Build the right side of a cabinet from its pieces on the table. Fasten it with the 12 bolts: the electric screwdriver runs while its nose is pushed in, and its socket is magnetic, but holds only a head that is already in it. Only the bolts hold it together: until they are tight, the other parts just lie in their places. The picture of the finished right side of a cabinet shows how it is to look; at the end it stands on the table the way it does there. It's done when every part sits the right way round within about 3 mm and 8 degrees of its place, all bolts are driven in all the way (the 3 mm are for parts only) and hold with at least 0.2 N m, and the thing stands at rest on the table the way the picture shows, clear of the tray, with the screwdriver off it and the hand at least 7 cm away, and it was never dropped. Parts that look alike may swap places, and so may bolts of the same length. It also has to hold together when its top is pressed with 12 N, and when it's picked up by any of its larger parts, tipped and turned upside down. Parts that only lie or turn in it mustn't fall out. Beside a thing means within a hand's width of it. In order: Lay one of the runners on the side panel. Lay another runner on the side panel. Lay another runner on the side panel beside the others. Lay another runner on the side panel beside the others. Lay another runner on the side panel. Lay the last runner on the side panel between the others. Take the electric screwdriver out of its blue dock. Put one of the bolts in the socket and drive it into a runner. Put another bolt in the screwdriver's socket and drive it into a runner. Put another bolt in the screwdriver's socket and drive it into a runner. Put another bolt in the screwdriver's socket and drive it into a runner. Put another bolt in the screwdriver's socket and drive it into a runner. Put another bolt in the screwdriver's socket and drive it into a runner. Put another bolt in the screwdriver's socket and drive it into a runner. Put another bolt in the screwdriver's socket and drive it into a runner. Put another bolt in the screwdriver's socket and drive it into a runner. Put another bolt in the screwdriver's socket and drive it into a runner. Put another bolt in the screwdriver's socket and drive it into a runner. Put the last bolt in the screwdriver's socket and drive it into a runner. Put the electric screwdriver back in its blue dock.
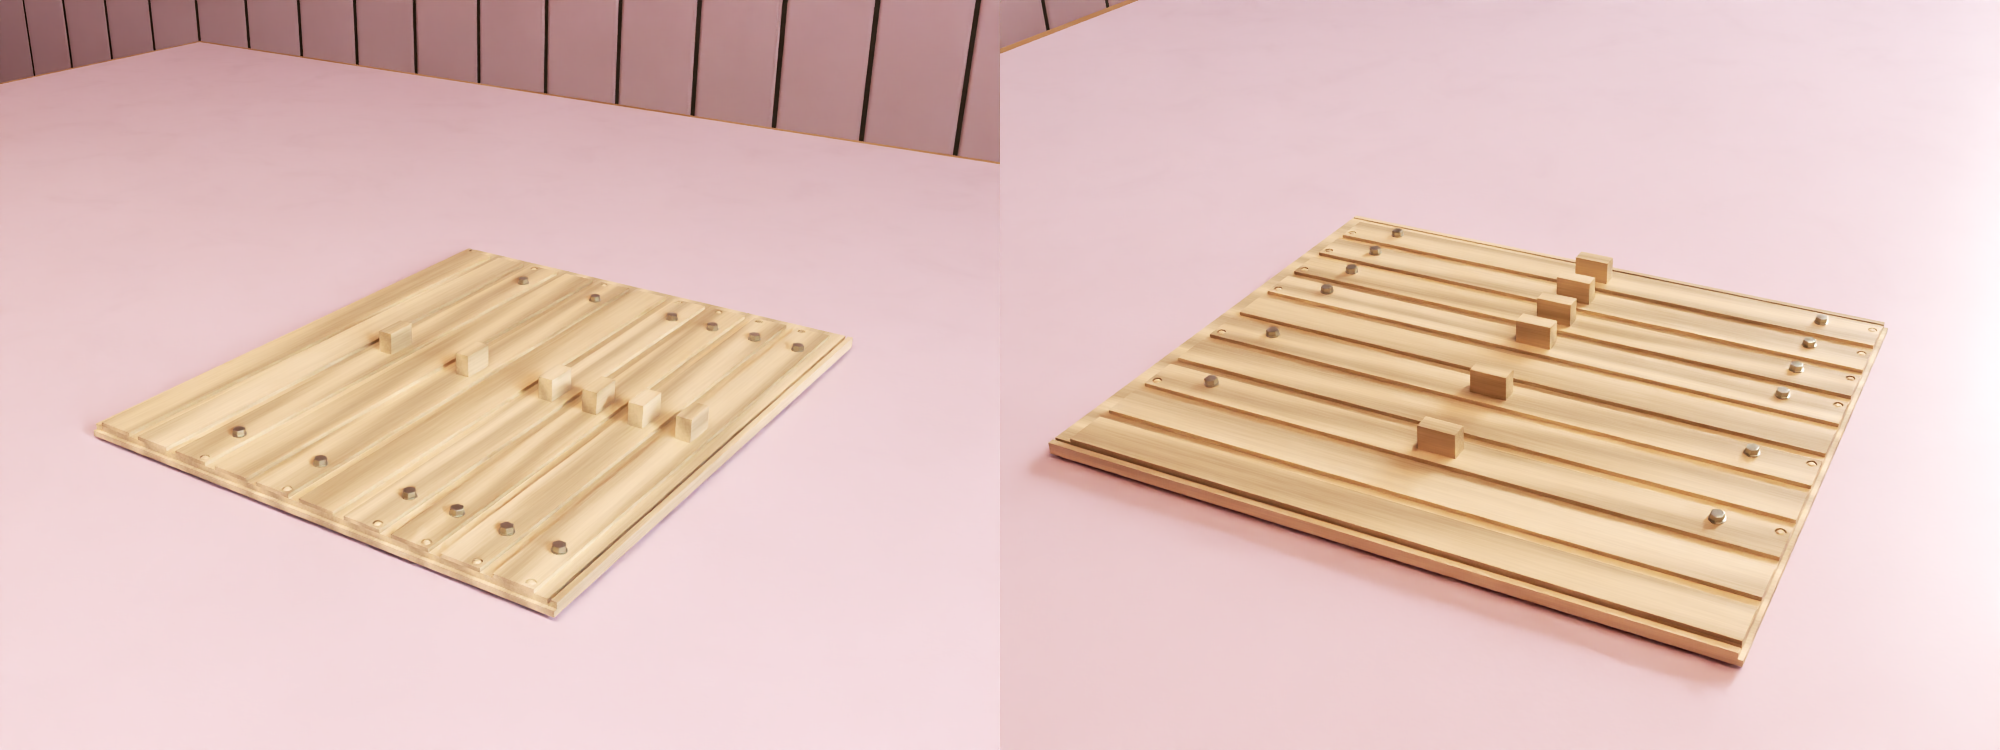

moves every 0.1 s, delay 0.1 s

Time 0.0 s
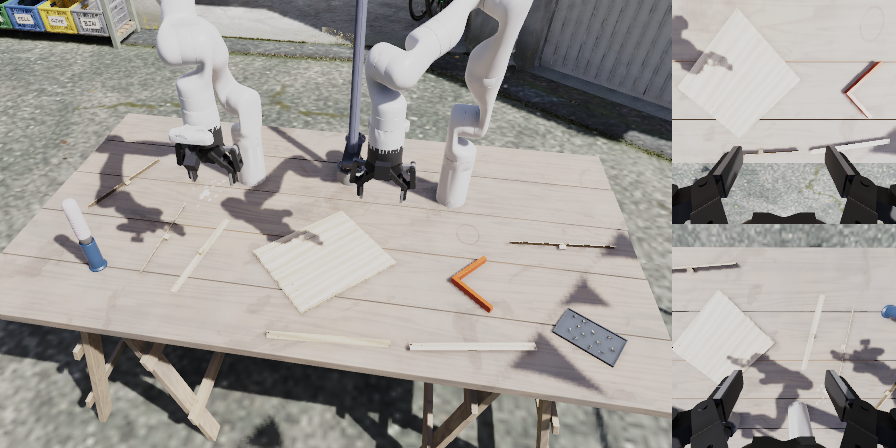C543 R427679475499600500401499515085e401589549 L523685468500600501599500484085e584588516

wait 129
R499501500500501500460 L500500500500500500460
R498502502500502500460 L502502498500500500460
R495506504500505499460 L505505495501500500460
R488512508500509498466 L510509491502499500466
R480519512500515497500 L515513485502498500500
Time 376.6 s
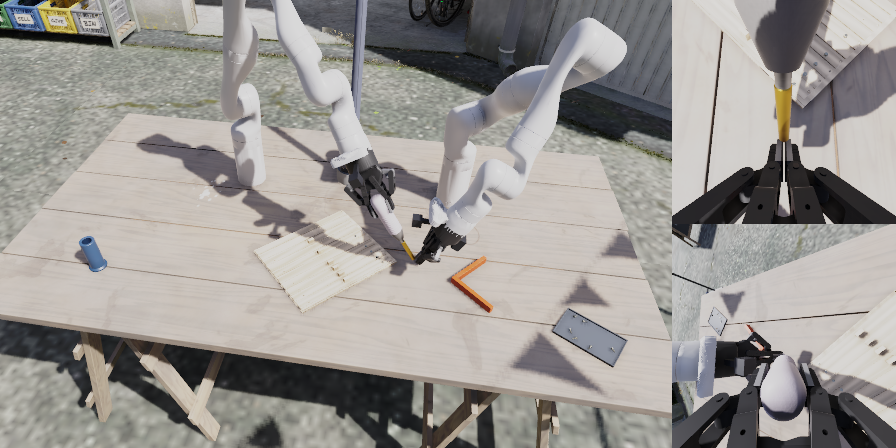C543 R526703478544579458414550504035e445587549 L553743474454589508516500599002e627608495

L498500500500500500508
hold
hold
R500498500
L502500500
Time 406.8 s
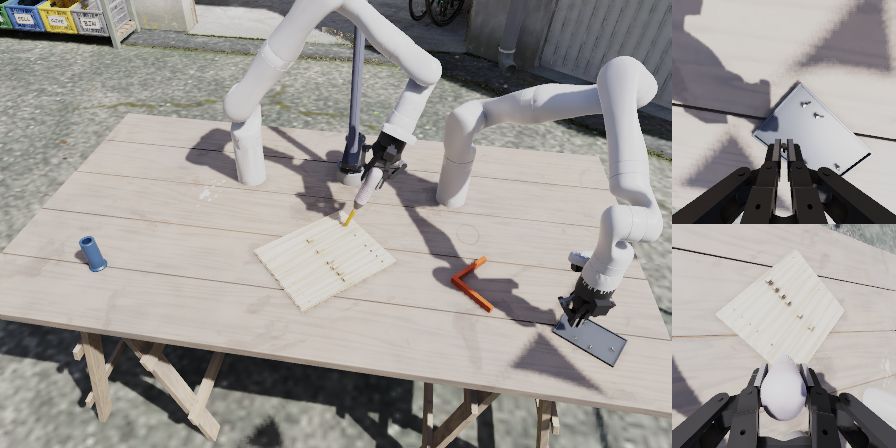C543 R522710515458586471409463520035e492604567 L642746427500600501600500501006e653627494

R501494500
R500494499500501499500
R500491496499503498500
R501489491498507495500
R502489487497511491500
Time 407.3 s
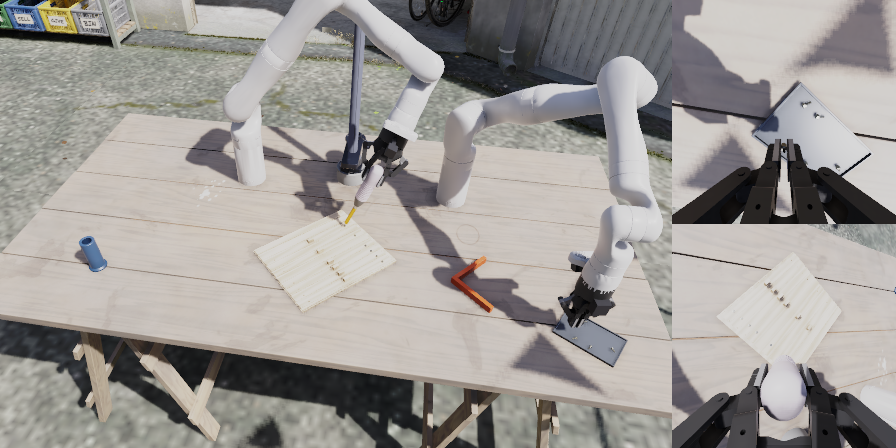C543 R522706514459587472409465523035e490603567 L641746427500600501600500501006e653627494

R502491481496517486500
R503494477495521483500
R503496474496525481500
R504497474497526480500e484491493
R503498471497528480500
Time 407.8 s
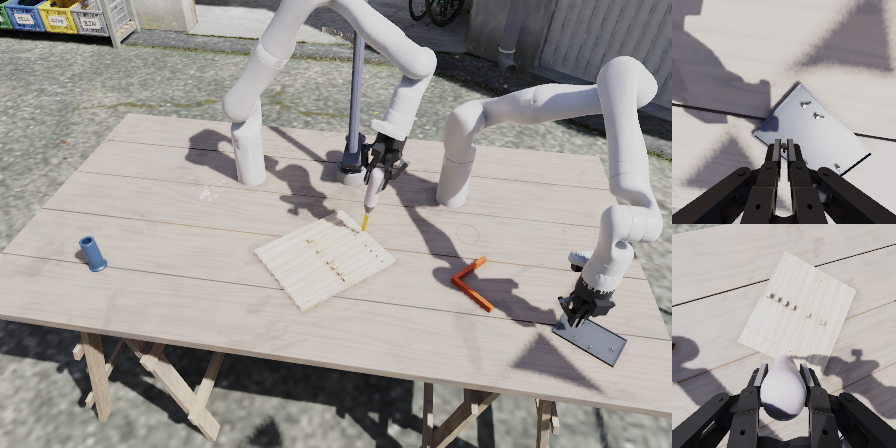C543 R523703503476594477418493557035e482598563 L641746427500600501600500501006e653627494

R504500471499528480500
R503500470501528480500
R503498470502528480500
R503497472503528482500
R503498475504526484500
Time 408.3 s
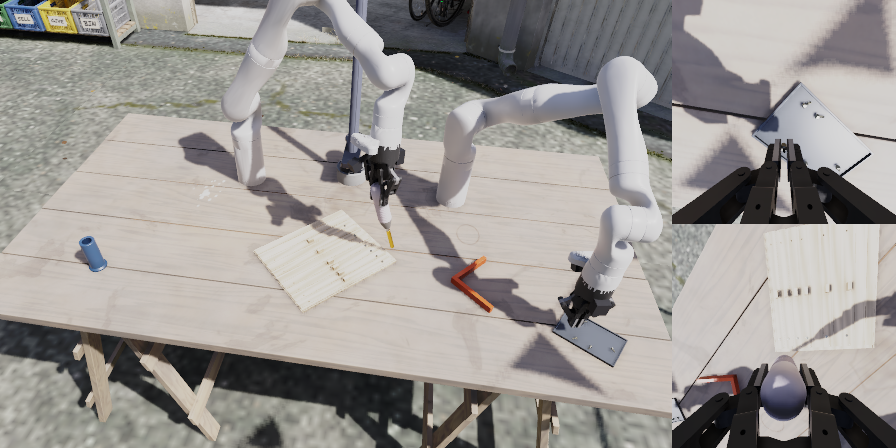C543 R525704487500599484459515590035e475596555 L641746427500600501600500501006e653627494

R503498478504521486500
R502498483503516489500
R501498490502511493500
R501498495501506496500
hold
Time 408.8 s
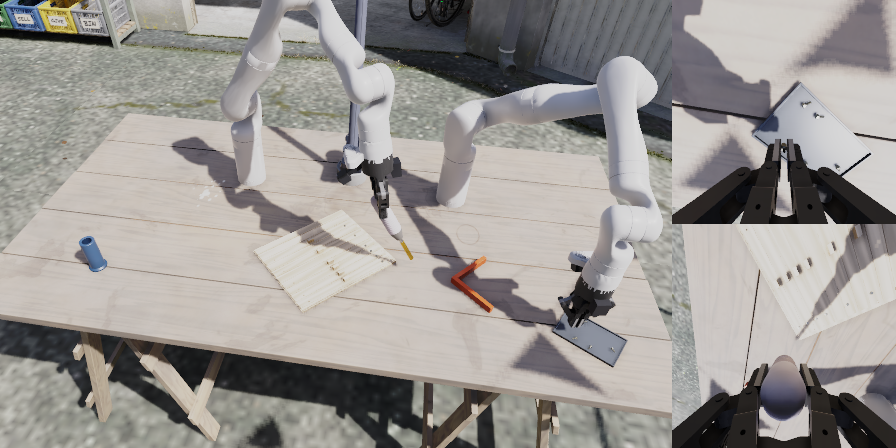C543 R526704479515598488492514599035e472596549 L641746427500600501600500501006e653627494

hold
R501499501500500499500
hold
R500499500
hold
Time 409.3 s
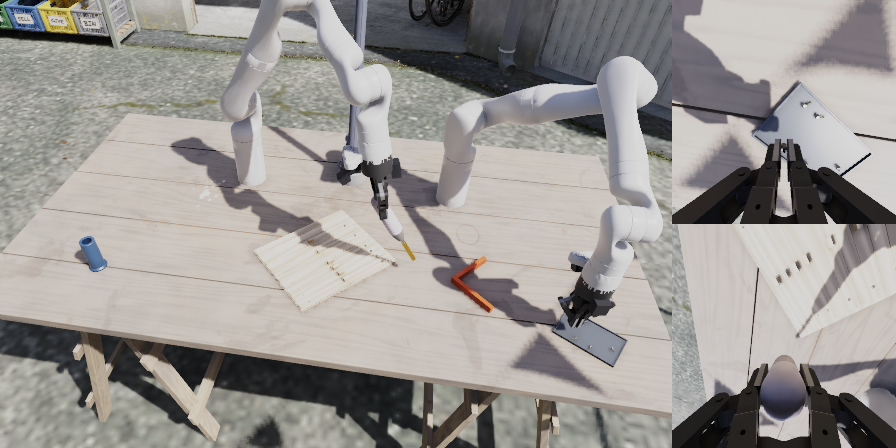C543 R526703478516598488494514599035e472596549 L641746427500600501600500501006e653627494

hold
hold
hold
hold
hold
hold
hold
hold
R500498500
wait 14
L500500500500499500500
L500500501500496500500
L500500501500490500500
L500500502500484500500
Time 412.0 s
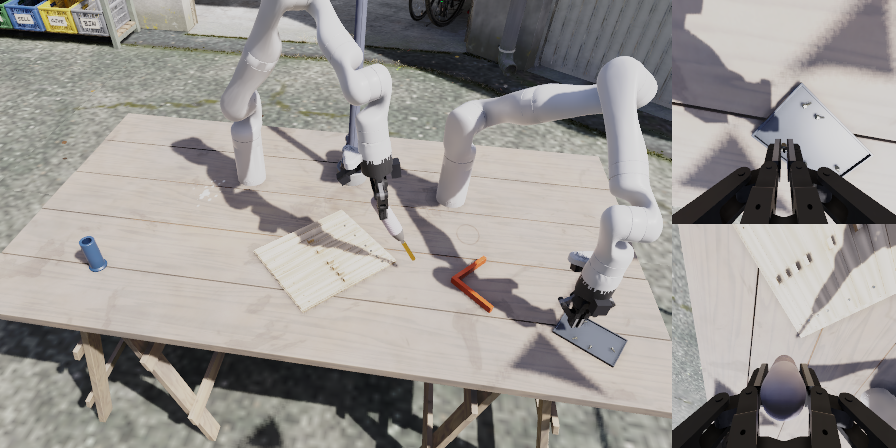C543 R526703478516598488494514599035e472596549 L642746427500600501600500506006e652626494

L500501502500478500500
L501501503500473500500
L500502504500470501500e481486495
L500502504500468500500e472482493
L500501503500467500500
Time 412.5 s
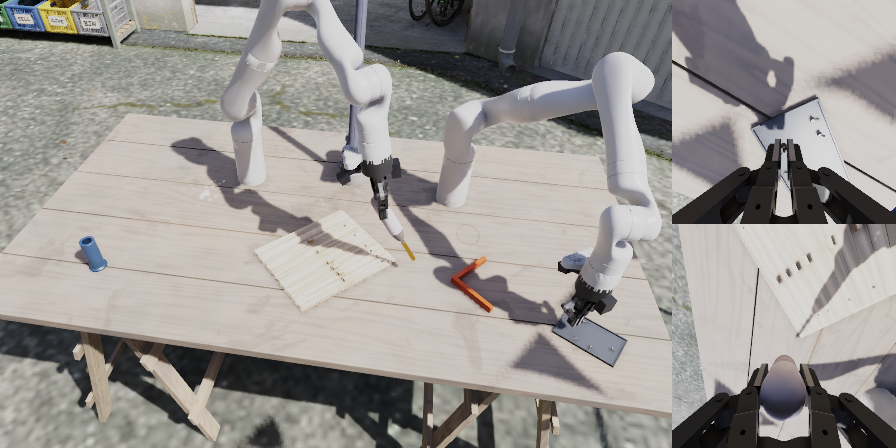C543 R526703478516598488494514599035e472596549 L641747429499600502587500550006e644621492

L501502503500469500500
L501504503500474500500
L500505502500480500500
L501505501499486500500
L501507501500491500500
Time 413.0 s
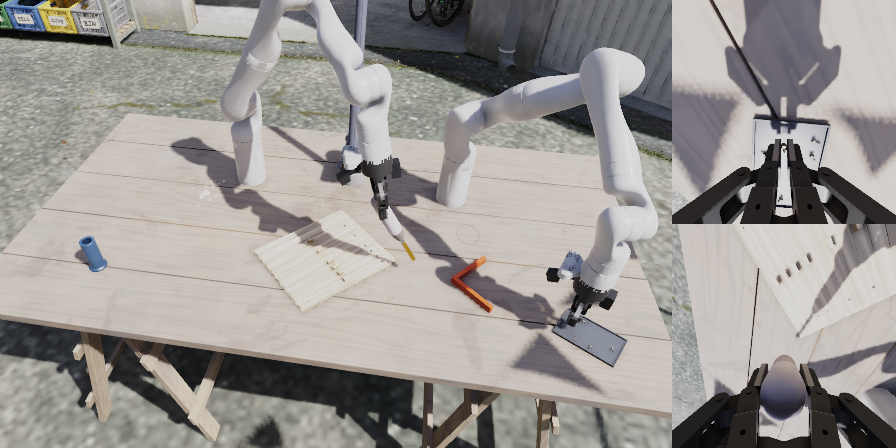C543 R526703478516598488494514599035e472596549 L642749430499600501554500584006e639619490

L499508501500496500500
L498508500
L500506500
L500504500
L500502499
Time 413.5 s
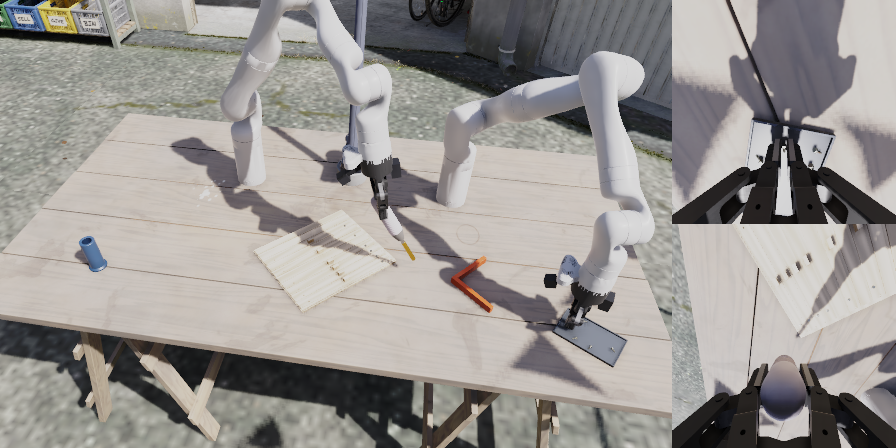C543 R526703478516598488494514599035e472596549 L642753430499600501549500587006e639620489

L500501500
L500501500
L500500500500500500514
L500500500500500500506
hold
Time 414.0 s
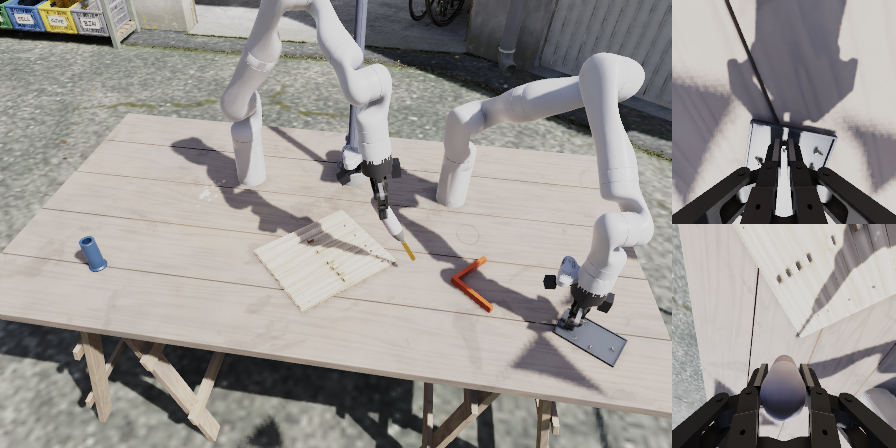C543 R526703478516598488494514599035e472596549 L642753430499600501549500587006e639621489

hold
hold
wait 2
L500499500
L501497500
L502495499500500499500
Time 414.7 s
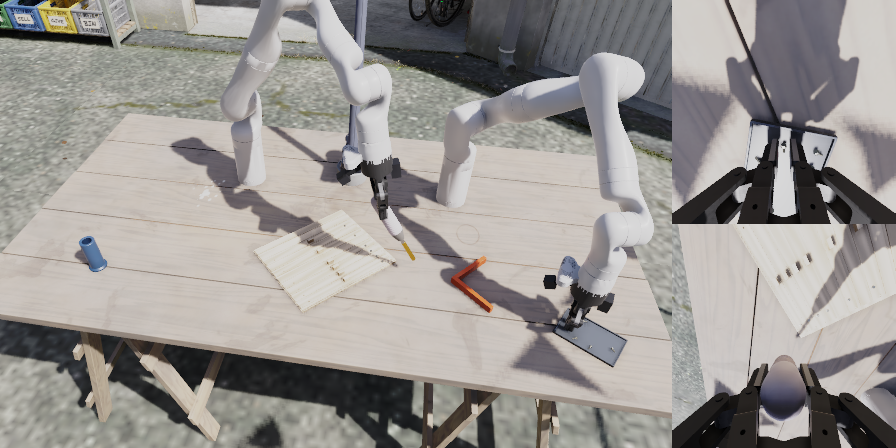C543 R526703478516598488494514599035e472596549 L642753430499600501549500587012e639620489

L505493497499500498500
L508493495498500497500
L513494494498500497497
L513495493498500496500
L513497494498500496500
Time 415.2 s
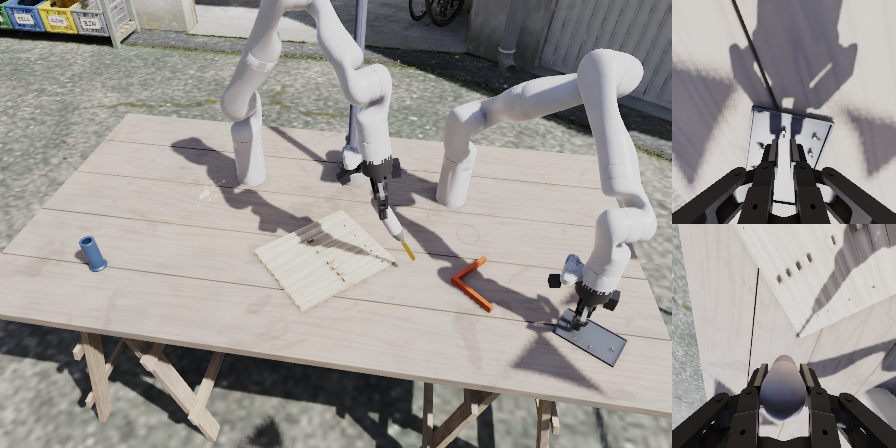C543 R526703478516598488494514599035e472596549 L646750428503600498549500587008e638619489

L508498495
L505499497499499499500
hold
L500500500500500499500
hold
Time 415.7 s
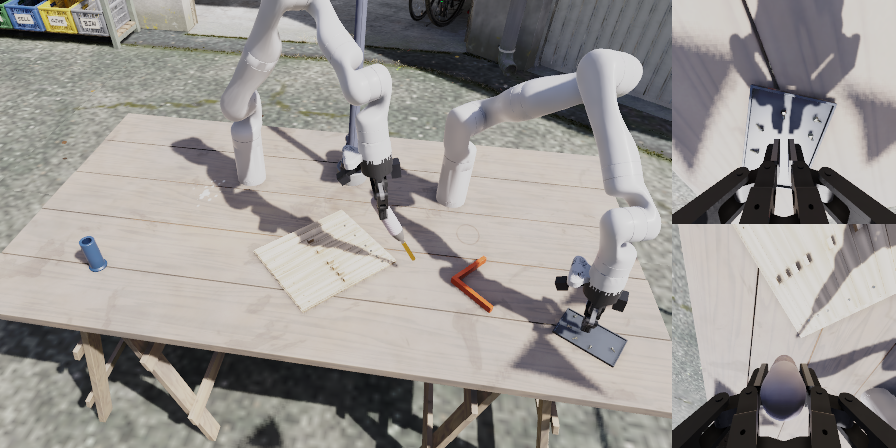C543 R526703478516598488494514599035e472596549 L649749426506600497549500587008e638618489

hold
hold
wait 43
L498501501
L496501502
L492502504
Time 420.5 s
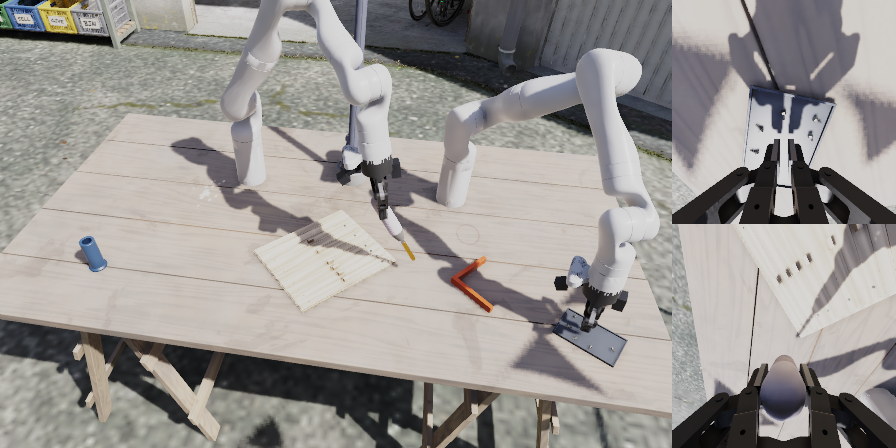C543 R526703478516598488494514599035e472596549 L648749427507600497549499587008e637618489

L489504505
L489506505
L494506503
L498506501
L499506501
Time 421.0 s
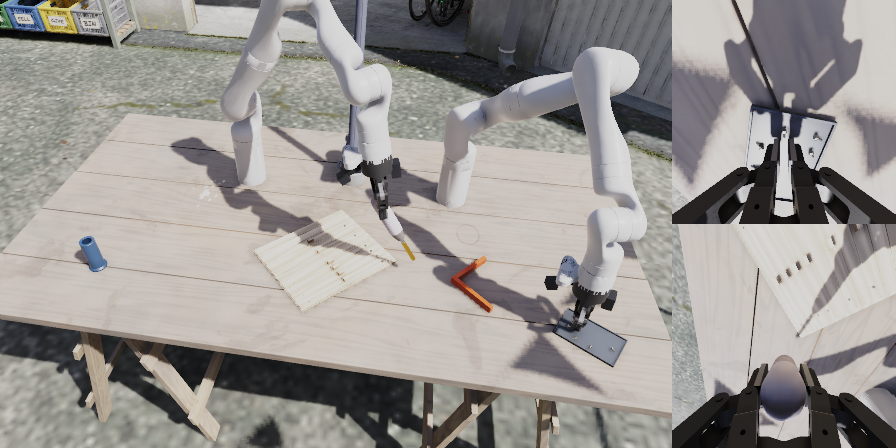C543 R526703478516598488494514599035e472596549 L645752428507600496549500587008e635618488

L499505501
L501502500
hold
hold
hold
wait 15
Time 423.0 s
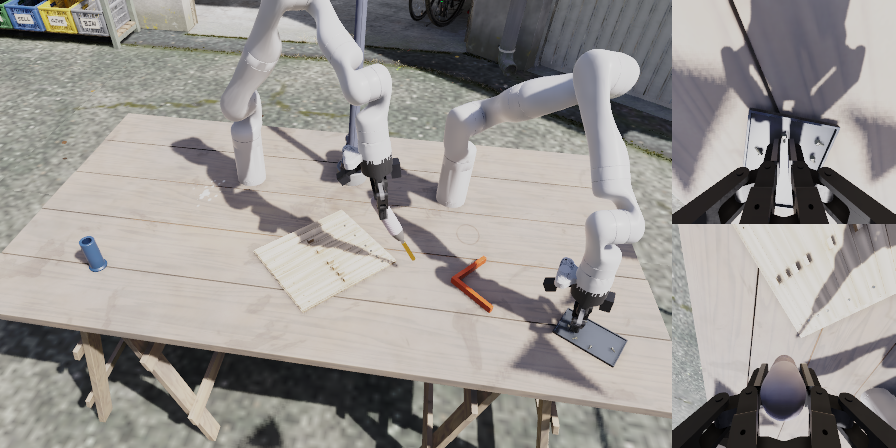C543 R526703478516598488494514599035e472596549 L644753429507600497549500587008e635618488

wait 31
L500502500500500500495
hold
hold
L500499500
hold
L501502500
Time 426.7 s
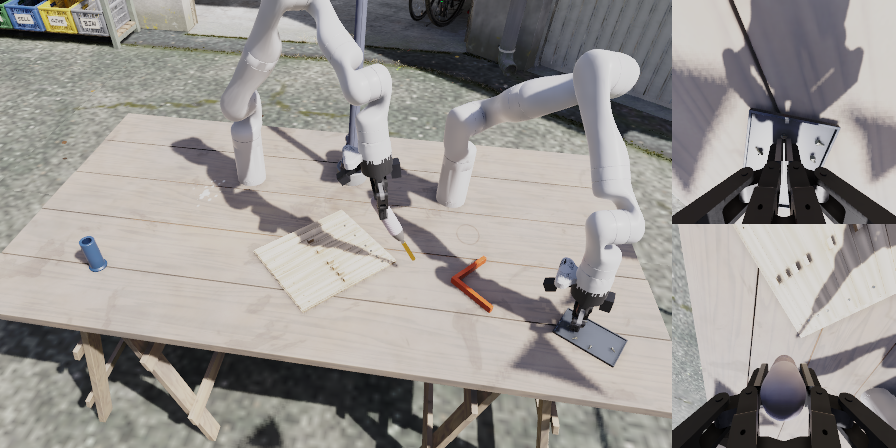C543 R526703478516598488494514599035e472596549 L644753429507600497549500587002e635618488

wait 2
L500501501
L500500501
L500497501
L500492500
L501487499
L501486499
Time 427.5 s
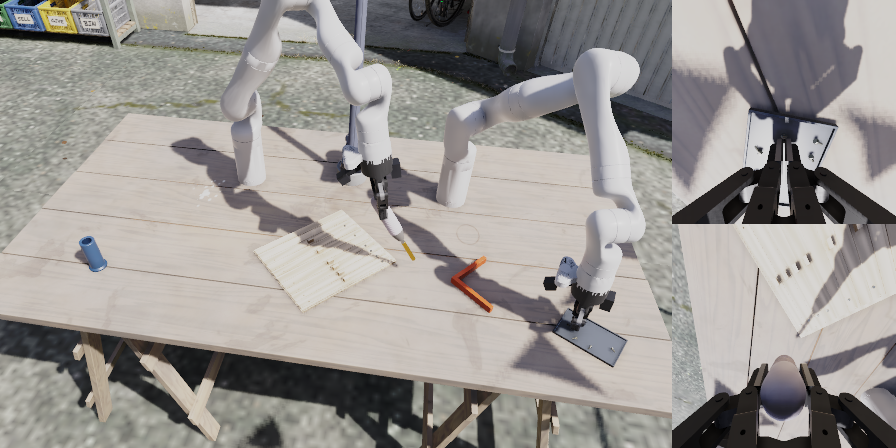C543 R526703478516598488494514599035e472596549 L644751429507600497549500587002e635617489

L501488500
L500490500
L501493500
hold
hold
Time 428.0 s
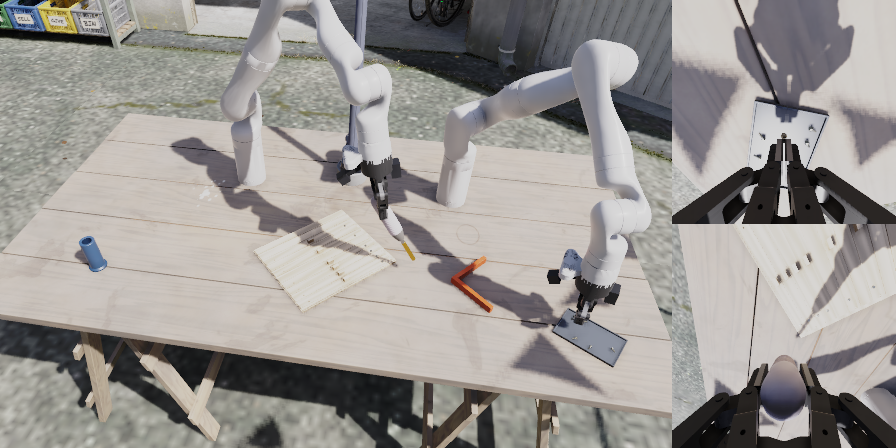C543 R526703478516598488494514599035e472596549 L645746429507600497549500587002e635615491

hold
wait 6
L499500500
L497499501500500501500
L492499503500499502500
L485497508501498504500
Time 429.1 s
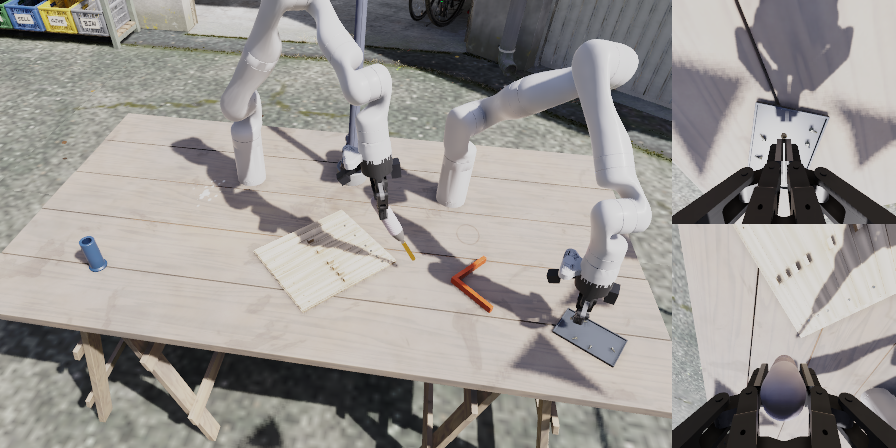C543 R526703478516598488494514599035e472596549 L643746429505600497549500587002e635614492

L475496514501497507500
Re503501502 L466494518502496509500
L458493521502495511500
L450492523503495513500
L448491525504495514500
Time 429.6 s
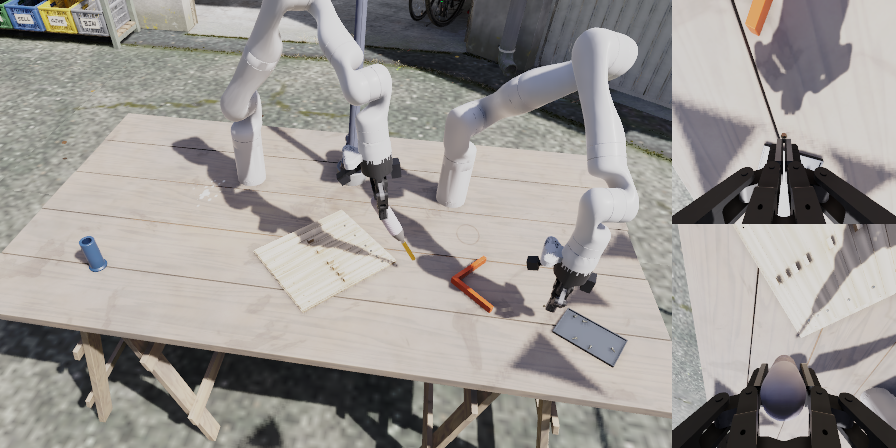C543 R526703478516598488494514599035e473596550 L624743439489599500541505591002e635610498

L447492525504495514500
L449494525504494514500e503495509
L450496525504494514500
L449497526505495514500
L448498527505495514500
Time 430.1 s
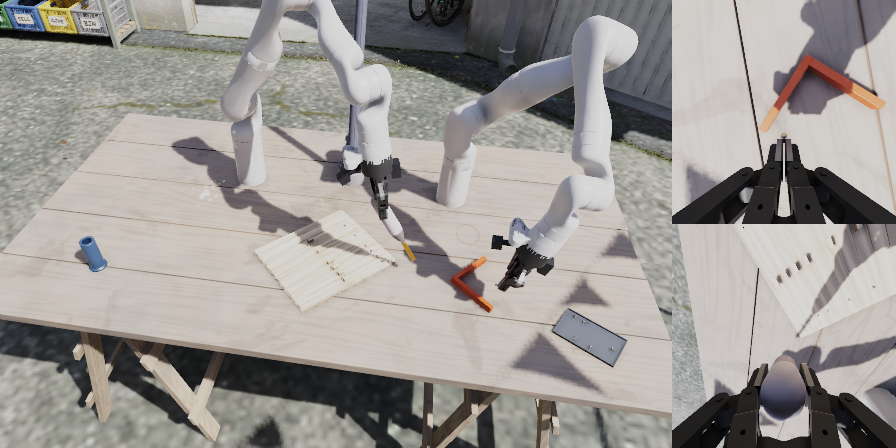C543 R526703478516598488494514599035e473596550 L597739452465594505531506595002e637608502

L449499526505495514500
L450500525505495514500
L451503524505495514500
L454509525505495513500
L457513524505496512500
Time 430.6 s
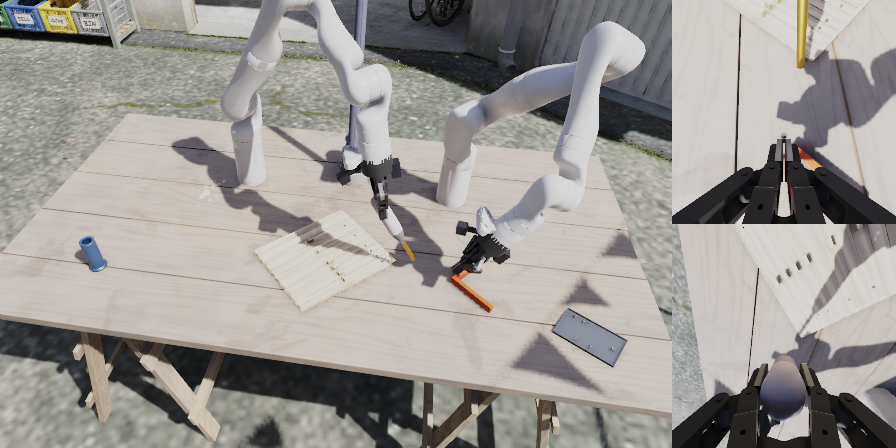C543 R526703478516598488494514599035e473596550 L571741465444582509521504598002e643614500

L462516521505496511500
L469516517504497508500
L477512513502498506500
L485506508501499504500
L494503503
